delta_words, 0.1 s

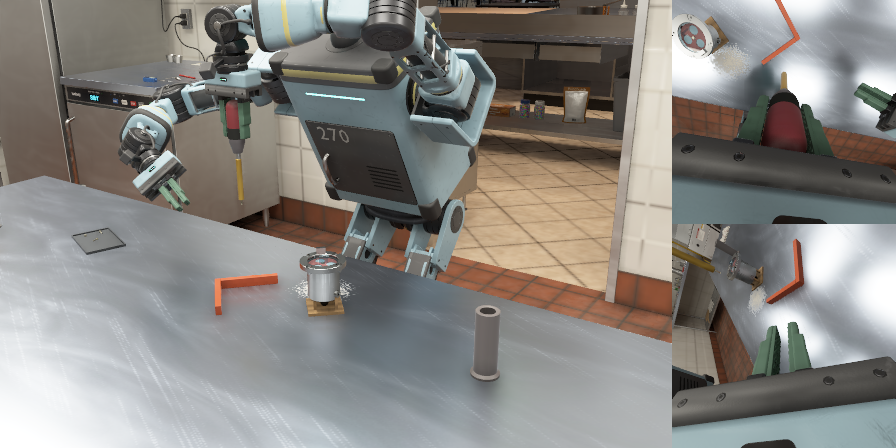R -367 491 1519, 59 49 -64, -76 60 -25, 11. L -208 303 1390, 0 100 1, -80 -1 60, 36. Base. Camera 630, -1 34 94, 100 3 0

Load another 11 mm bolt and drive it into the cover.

R left 33 down 12 away 24 tipaway 17 cw 10 tipright 6 L right 20 down 4 near 15 tipaway 0 close 10 B500500500
